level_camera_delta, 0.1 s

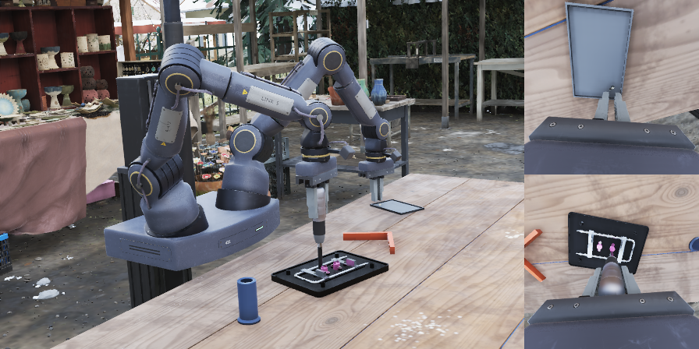R 107 423 1538, 0 100 -1, -58 -1 -81, 35. L 339 554 2140, 0 100 0, -86 0 -51, 10. Base. Camera 583, -1 21 98, 100 6 0

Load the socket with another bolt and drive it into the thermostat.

R500504500500500500465 L500500500 B500500500
